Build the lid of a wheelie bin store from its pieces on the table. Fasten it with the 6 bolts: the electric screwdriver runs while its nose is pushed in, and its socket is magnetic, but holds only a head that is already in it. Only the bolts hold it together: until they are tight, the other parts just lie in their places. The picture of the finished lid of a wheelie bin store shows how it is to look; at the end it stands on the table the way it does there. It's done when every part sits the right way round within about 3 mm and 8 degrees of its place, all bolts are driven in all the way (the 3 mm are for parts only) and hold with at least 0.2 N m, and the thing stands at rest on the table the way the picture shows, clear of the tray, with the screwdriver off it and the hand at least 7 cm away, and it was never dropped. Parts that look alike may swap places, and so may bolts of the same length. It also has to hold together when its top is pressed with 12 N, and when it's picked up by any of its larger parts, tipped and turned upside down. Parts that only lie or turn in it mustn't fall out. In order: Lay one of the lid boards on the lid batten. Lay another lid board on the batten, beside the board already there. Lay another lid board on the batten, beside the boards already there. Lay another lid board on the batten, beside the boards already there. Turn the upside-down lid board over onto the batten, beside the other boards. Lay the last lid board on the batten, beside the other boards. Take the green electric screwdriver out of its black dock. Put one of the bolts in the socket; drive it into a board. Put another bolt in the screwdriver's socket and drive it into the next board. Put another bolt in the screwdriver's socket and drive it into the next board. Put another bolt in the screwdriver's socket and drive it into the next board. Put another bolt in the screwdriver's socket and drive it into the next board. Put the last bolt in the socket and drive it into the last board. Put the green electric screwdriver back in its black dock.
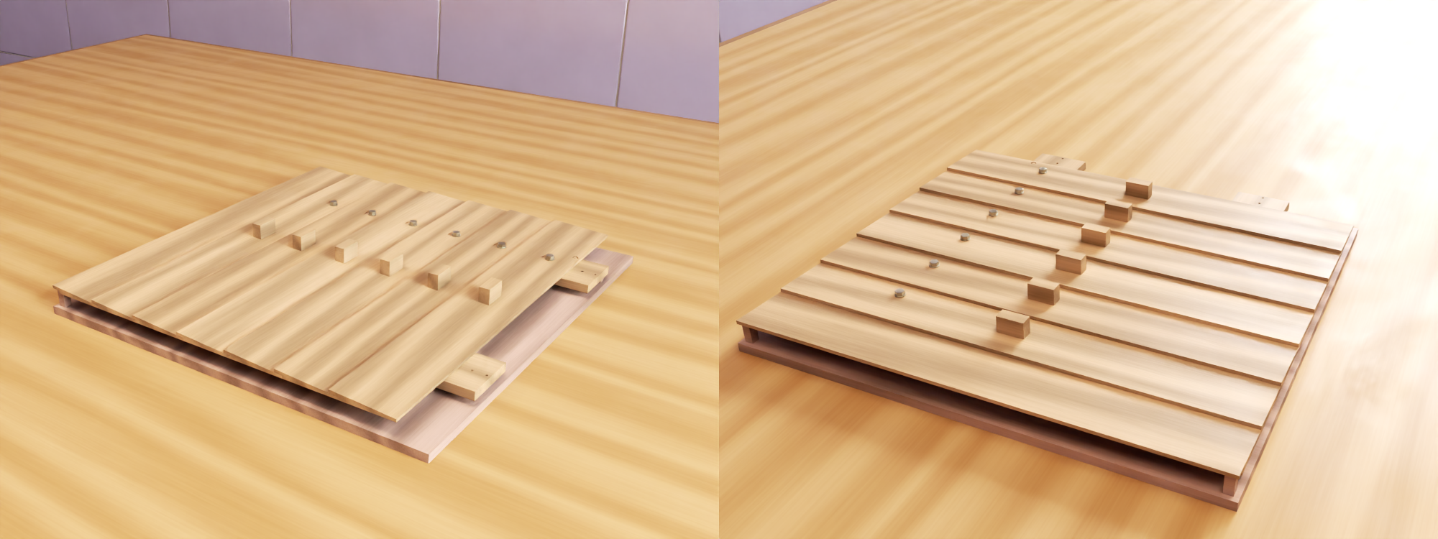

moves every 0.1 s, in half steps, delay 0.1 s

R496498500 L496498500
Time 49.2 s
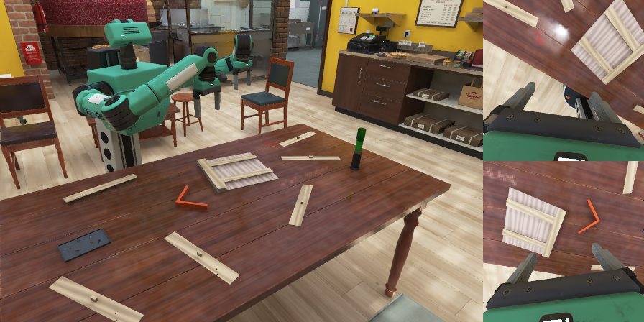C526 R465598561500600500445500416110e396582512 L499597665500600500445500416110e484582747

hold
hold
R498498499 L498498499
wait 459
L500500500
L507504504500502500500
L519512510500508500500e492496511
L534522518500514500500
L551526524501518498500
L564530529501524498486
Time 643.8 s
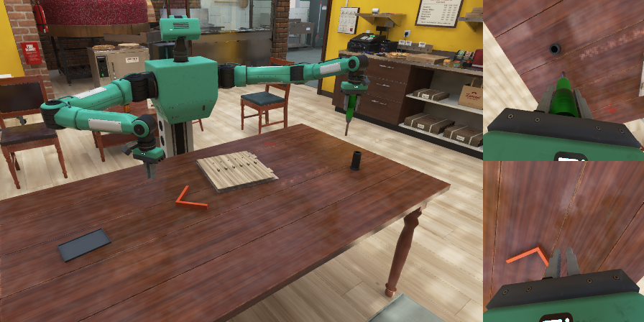C526 R410653530500600500410500543012e321596556 L631613623500600501400500500037e580586697

B486559452
B486556454
B487551459
B490540467
B493527477
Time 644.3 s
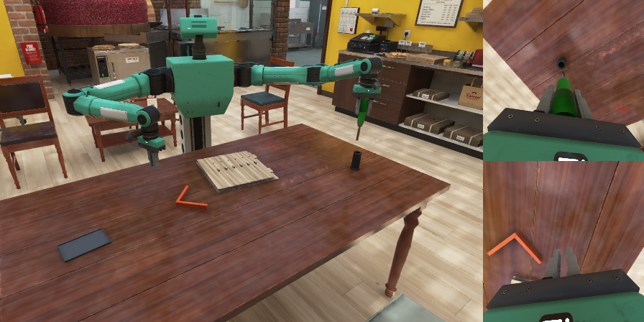C526 R408653553500600500417500556012e323596591 L640614611500600500401500516037e600586690

B496513489
hold
hold
hold
hold
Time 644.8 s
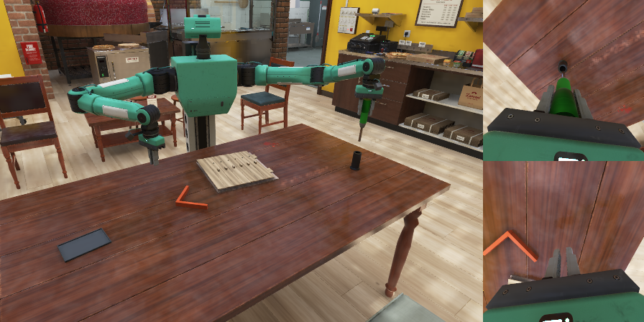C526 R407653555500600500419500558012e323596596 L640613608500600501402500518037e603586689

hold
hold
hold
hold
hold
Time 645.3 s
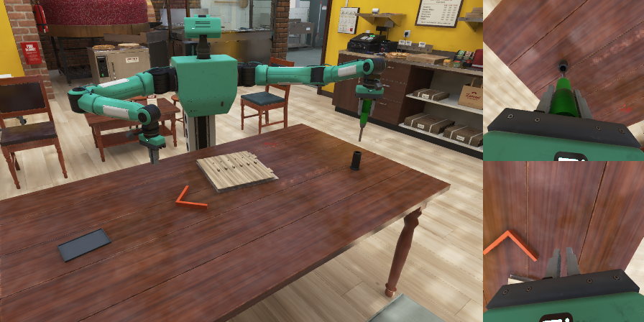C526 R407653555500600500418500558012e323596596 L641614609500600501402500518037e603586690

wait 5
L498500504
L498506504
L500512504
L498516504
L500522504
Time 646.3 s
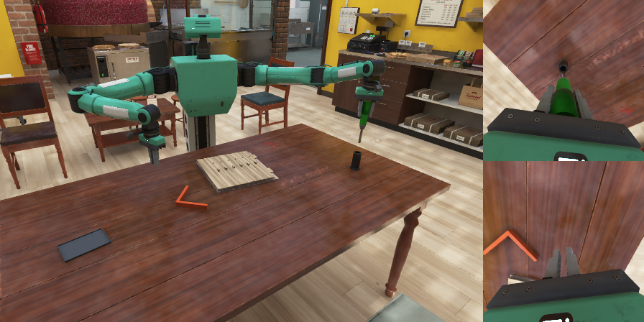C526 R407653555500600500418500558012e323596596 L641617609500600500402500518037e603587691

L500526504
L500522504
L500516504499500502500
L498510504
L499504502
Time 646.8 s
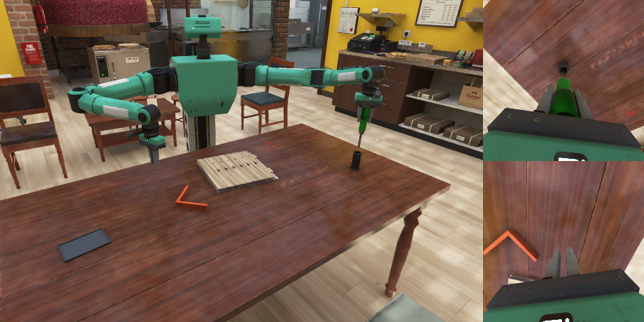C526 R407653555500600500418500558012e323596596 L641623610499600500402499518037e604590692

hold
hold
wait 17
L496498503
L497502501
L497510501
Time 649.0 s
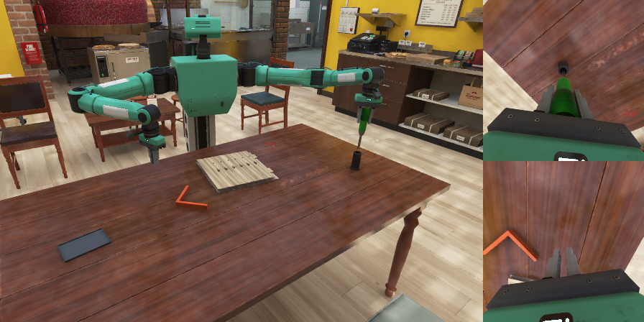C526 R407653555500600500418500558012e323596596 L642624609499600500402499518037e604590692

L498522499
L497538501
L497550501
L496558503
L496560503
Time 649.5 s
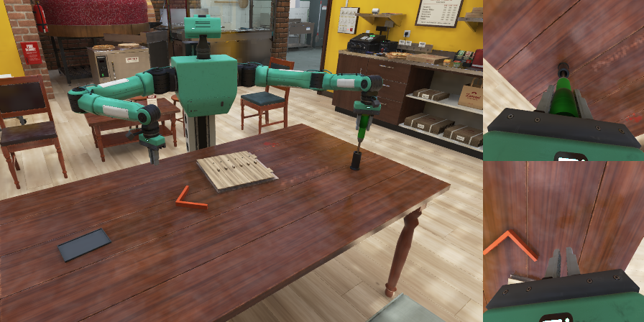C526 R407653555500600500418500558012e323596596 L641635609499600500402499518037e604595693

L496556503e501516503
Re504502497 L496544503
L498528504e498510499
L498516504
L497516505
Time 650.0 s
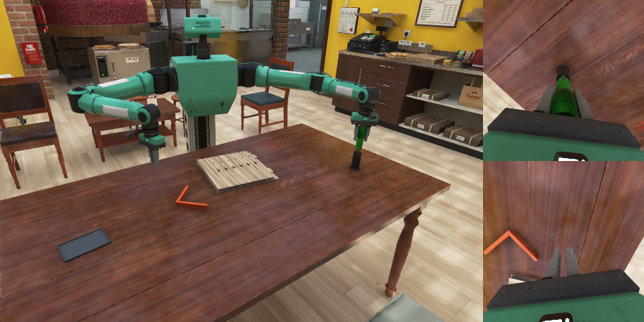C526 R407653555500600500418500558012e323596596 L641647610499600500402499518037e604598695

L499504502
L497502501
L497498501
hold
hold
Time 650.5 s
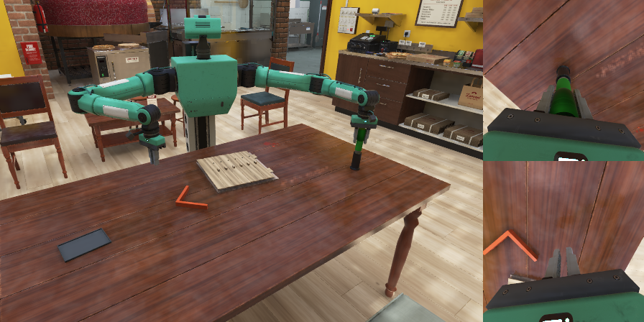C526 R407653555500600500418500558012e323596596 L641649609500600500402500518037e604599695

hold
L499498502500500500523
hold
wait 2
L497496501
L497488501
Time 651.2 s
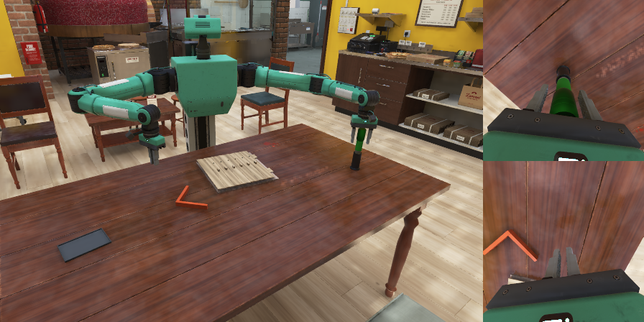C526 R407653555500600500418500558012e323596595 L641649609499600500402499518060e604599695

L497478501
L499460502
L497446501
L497432501
L499426502
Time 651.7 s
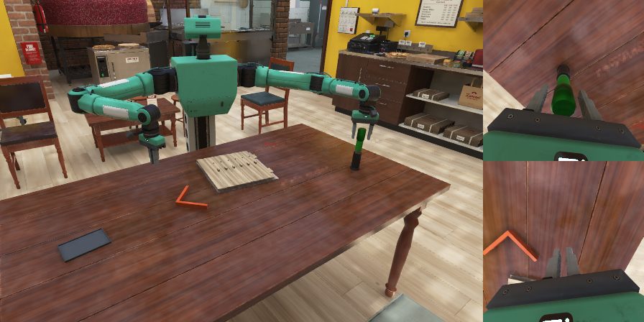C526 R407653555500600500418500558012e323596595 L641640609499600500402499518060e604595694

L501426503
L498436504
L496452503
L496468503
L499484502
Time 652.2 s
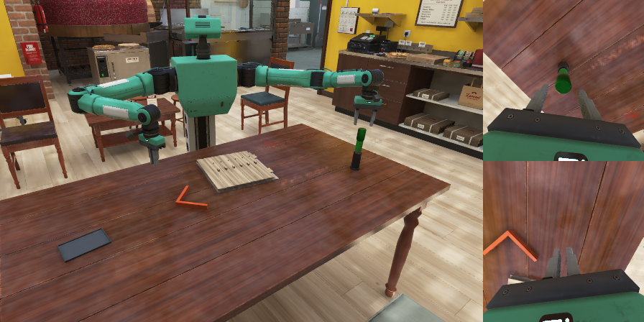C526 R407653555500600500418500558012e323596595 L641625609499600500402499518060e604591692

L499494502
hold
hold
hold
hold
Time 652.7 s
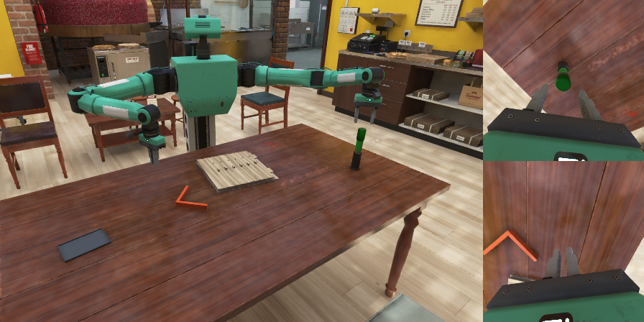C526 R407653555500600500418500558012e323596595 L641624609499600500402499518060e603591692

hold
hold
hold
hold
hold
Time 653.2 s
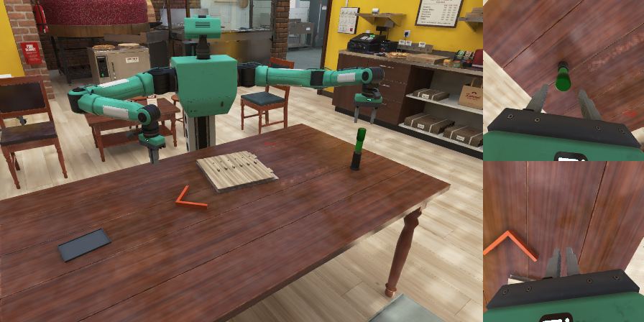C526 R407653555500600500418500558012e323596595 L641624609499600500402499518060e603591692

done
